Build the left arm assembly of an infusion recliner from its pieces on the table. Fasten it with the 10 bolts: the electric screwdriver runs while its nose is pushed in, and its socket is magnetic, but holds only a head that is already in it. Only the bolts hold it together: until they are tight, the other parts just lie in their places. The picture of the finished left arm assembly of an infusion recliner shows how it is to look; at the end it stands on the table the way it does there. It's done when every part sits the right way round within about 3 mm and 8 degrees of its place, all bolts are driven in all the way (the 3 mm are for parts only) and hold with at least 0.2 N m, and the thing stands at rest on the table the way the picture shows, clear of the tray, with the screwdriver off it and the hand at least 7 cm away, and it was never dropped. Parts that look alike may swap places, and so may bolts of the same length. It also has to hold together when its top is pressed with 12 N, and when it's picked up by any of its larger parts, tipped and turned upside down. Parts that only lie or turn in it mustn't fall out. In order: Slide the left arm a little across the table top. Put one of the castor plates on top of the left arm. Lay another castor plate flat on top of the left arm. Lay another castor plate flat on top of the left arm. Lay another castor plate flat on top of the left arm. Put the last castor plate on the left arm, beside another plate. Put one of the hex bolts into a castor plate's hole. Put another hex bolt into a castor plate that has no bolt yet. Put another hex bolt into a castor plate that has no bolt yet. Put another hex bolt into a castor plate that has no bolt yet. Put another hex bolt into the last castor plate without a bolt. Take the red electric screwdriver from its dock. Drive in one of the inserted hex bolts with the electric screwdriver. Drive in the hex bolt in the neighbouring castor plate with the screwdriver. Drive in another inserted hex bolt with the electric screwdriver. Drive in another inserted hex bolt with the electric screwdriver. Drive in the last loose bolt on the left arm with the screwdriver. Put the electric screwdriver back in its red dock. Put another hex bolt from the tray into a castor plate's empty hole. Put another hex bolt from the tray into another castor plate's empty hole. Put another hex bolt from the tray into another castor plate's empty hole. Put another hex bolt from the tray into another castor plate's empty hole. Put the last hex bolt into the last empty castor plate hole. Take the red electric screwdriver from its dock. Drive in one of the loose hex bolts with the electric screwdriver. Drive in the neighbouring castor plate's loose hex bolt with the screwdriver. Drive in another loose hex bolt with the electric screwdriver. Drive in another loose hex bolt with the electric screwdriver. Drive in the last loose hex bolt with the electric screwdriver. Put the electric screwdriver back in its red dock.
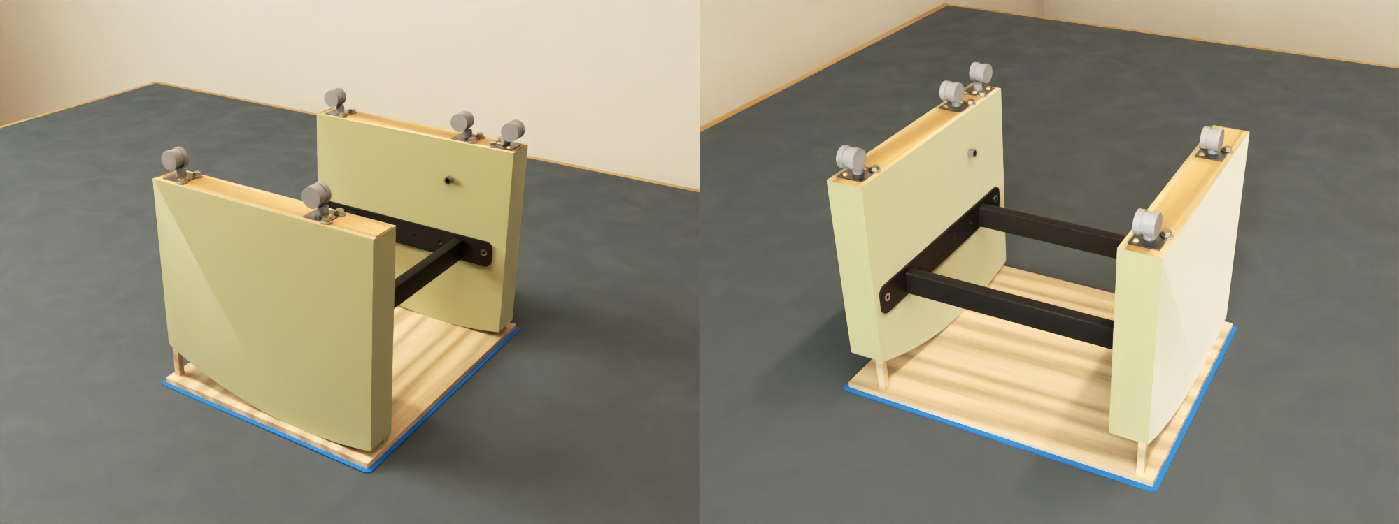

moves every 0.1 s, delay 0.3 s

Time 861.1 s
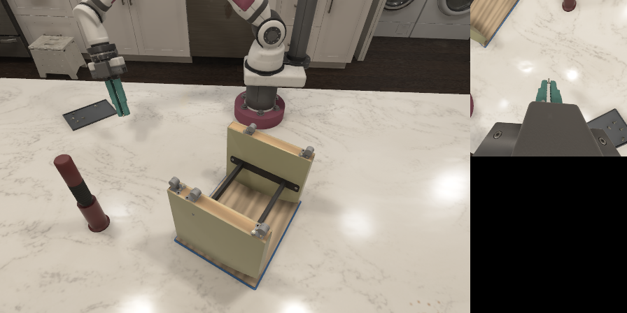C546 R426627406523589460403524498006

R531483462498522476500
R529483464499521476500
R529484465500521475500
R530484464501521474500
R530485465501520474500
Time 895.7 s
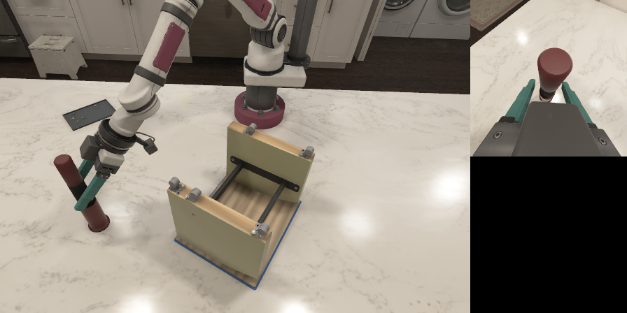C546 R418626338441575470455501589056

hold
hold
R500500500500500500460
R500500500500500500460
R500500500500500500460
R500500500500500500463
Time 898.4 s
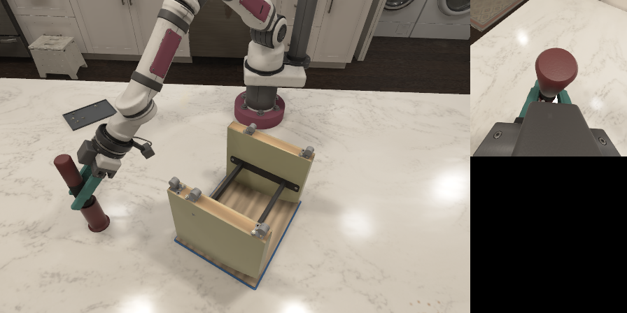C546 R417628337441574469455501589030

R498468499
R499460499
R501456501
R503456501500499500500
R506457499
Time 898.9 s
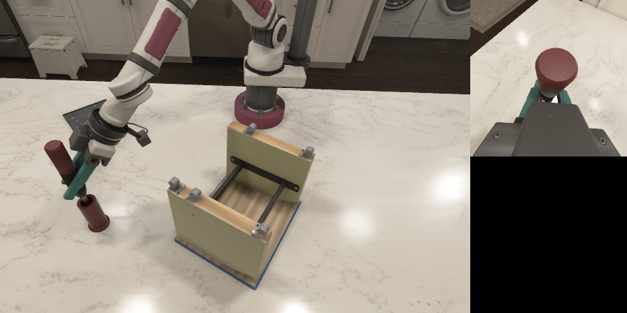C546 R417617337441575469455501589030

R516462496500497501500
R528469493500495501500
R535474493500493500500
R537476494500493499500
R539477494500493500500
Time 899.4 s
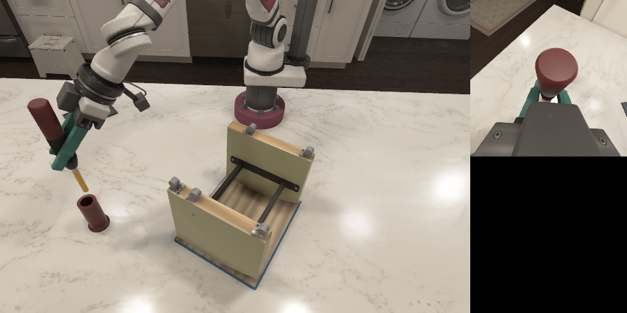C546 R422595336441574467452500588030

R540477493500493500500
R541478494500493499500
R541479494500492499500
R539479494500492500500
R537479494500492500500
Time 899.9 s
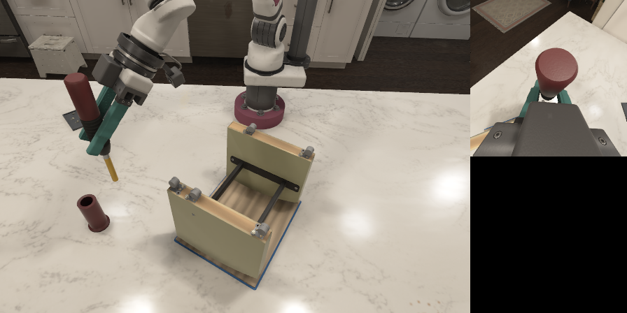C546 R442583333446574460441500581030

R538479495500492499500
R539479495500493499500
R534487495500494500500
R527497496500494500500
R517505497
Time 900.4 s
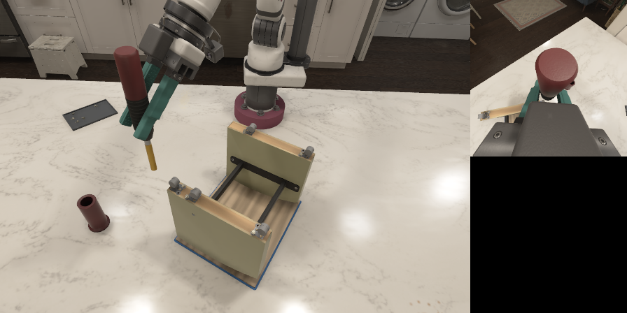C546 R463571330452574453430501572030

R508508499
R503507500
hold
hold
hold
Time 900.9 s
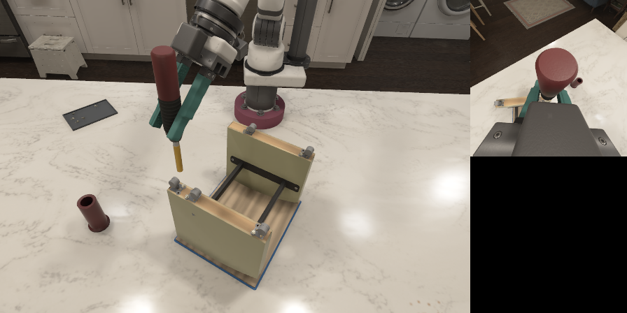C546 R473572328455574450426501567030

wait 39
R500500500
R500502500
R500505500
R500510500
R500514500
R501514500
R501512501
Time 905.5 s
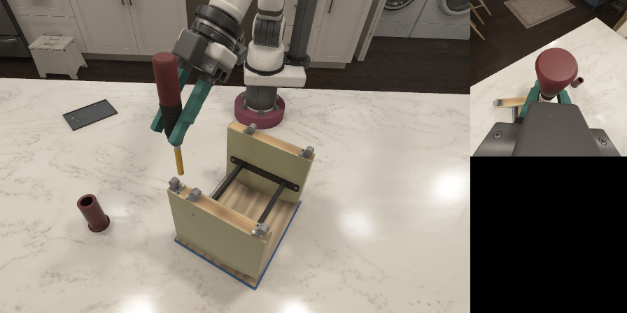C546 R473574328455574450426501567030

R501508501
R500506500
R500503500
R500501501
R501501501
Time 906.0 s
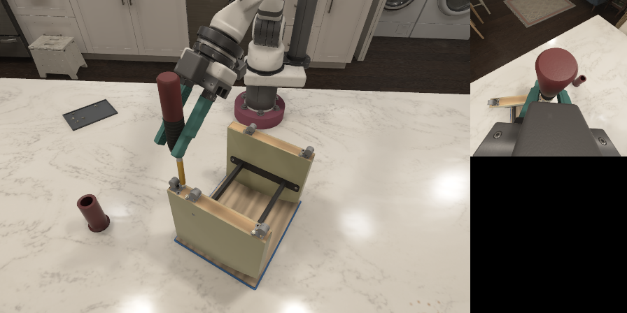C546 R473581328455574450426501567030

hold
R500501500
R500502500
hold
hold
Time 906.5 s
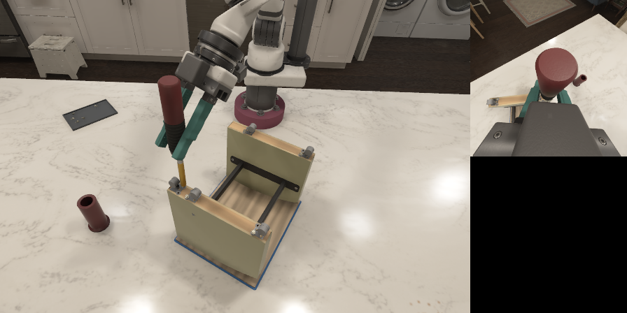C546 R473582328455574450426501567030

hold
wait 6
R499500500
R499501500
R500502500
R500503500
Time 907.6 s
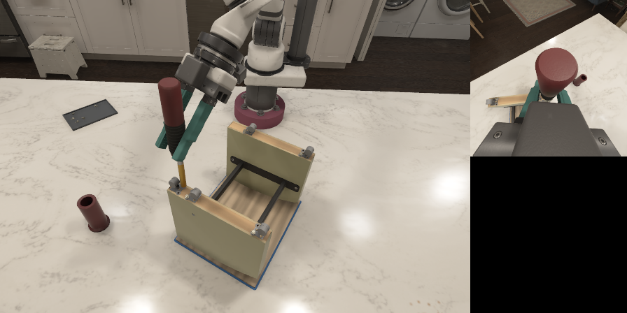C546 R473582328455574450426501567030

R500504500
R500504500
R500504500
hold
hold
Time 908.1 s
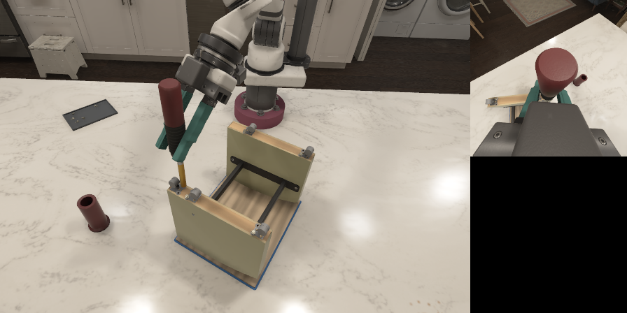C546 R473583328455574450426501567030

R500504500
hold
hold
hold
hold
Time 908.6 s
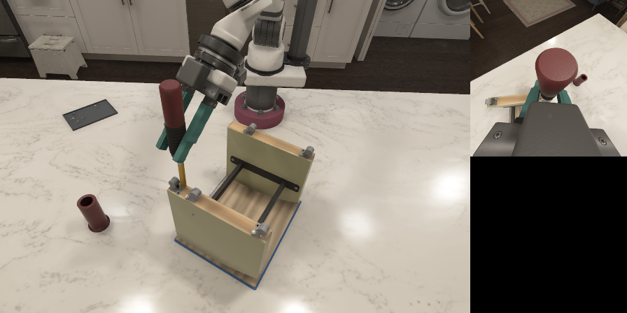C546 R473583328455574450426501567030

hold
hold
hold
R501503499
hold
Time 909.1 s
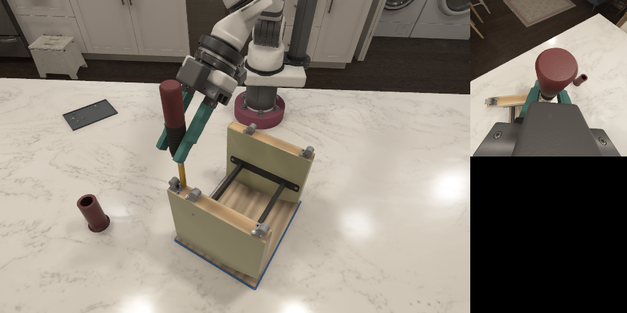C546 R473583328455574450426501567030

R500504499
hold
hold
hold
hold
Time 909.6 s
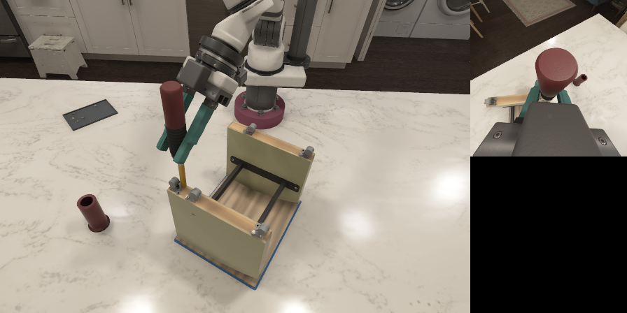C546 R473584328455574450426500567030

hold
hold
hold
hold
R499503500
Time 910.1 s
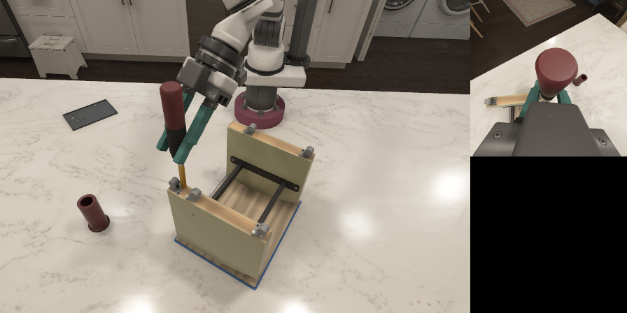C546 R473584328455574450426500567030

hold
hold
hold
hold
hold
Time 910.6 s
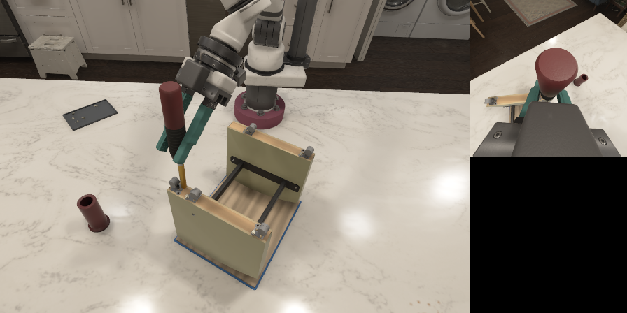C546 R473584328456574450426501567030

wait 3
R500501500
R500495500
R500487500
R500479500
R501477498
R504487489
R506498483
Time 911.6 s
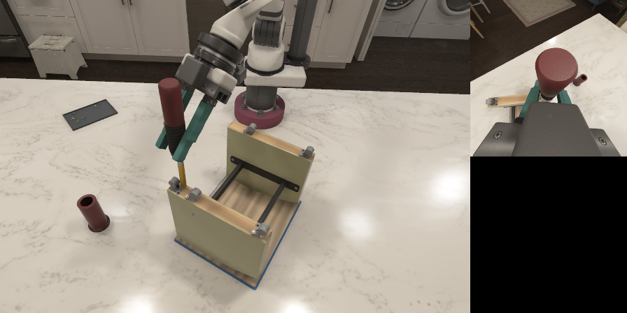C546 R473581328455574450426501567030

R505503487
R503503493
R501502498
hold
R500499500
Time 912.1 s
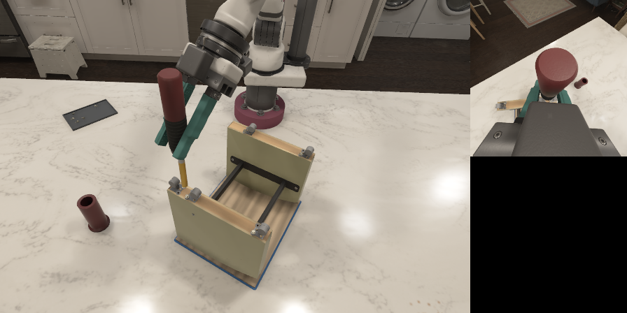C546 R475577323455574450426500567030

hold
hold
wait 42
R500501500
R500504500
R500506500
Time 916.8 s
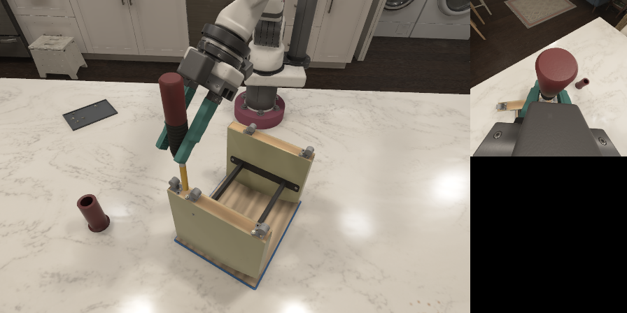C546 R475577323455574450426501567030

R501507500
R501507500
R500505500
R500503500
R500503500
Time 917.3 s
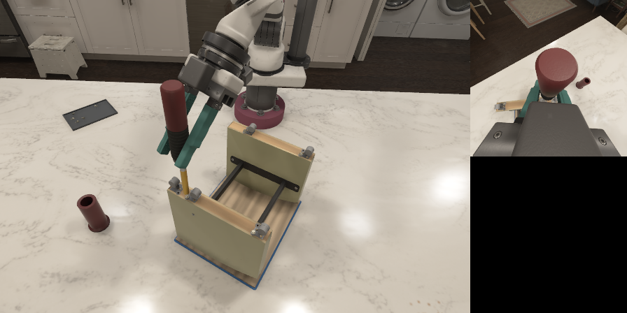C546 R475580322455574450426501567030

R501502500
hold
R501500500
R500501500
hold
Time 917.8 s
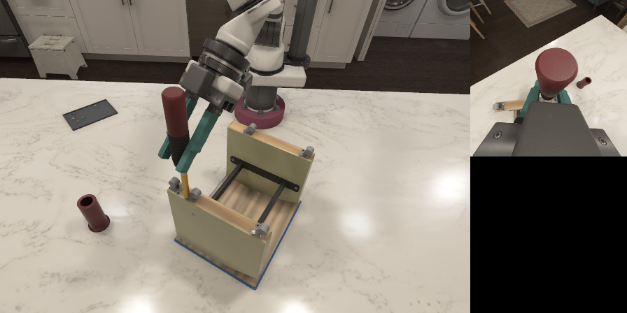C546 R475582322455574450426501567030

hold
hold
hold
hold
hold
hold
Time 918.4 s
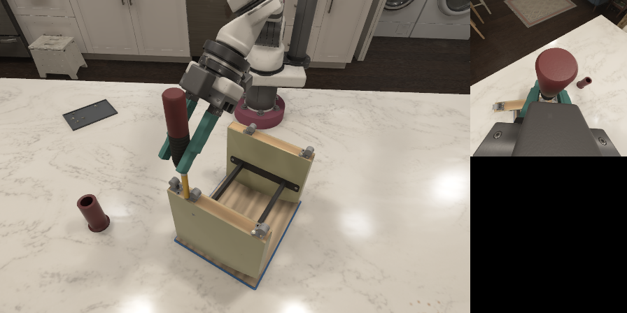C546 R475582322455574450426501567030

hold
R501500500
R501501500
R501502500
R501503500
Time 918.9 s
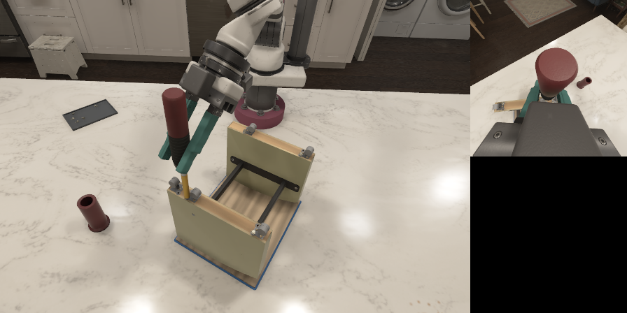C546 R475582322455574450426501567030

R501504500
R501505500
hold
R500504500
hold
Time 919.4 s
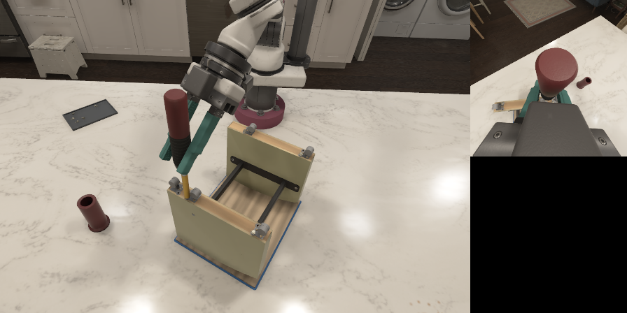C546 R476583322455573450426500567030

R500504499
hold
hold
hold
hold
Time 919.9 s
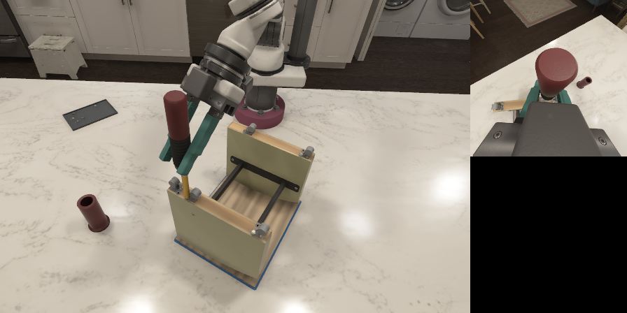C546 R476583322455574450426500567030

hold
hold
R501504500
hold
R500503500
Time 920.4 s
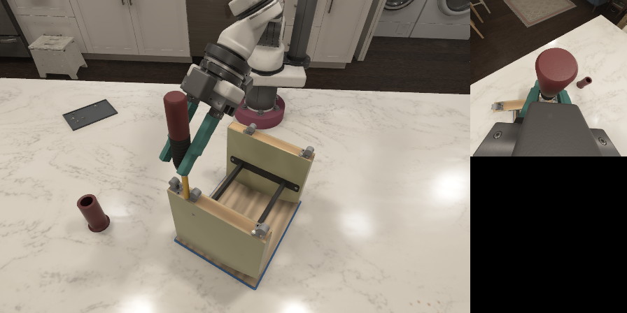C546 R476583322455574450426500567030

hold
hold
R500503500500500499500
hold
hold
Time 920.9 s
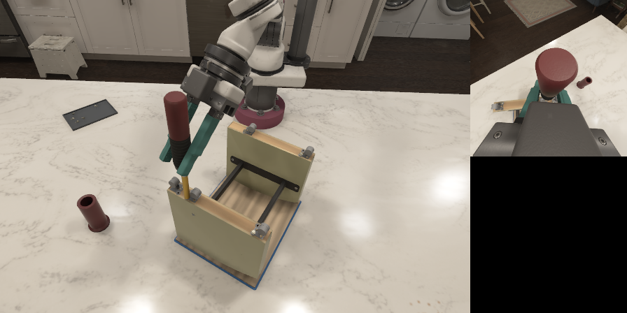C546 R476584322455574450426500567030

R500503499
hold
R500503500
R500503500
hold
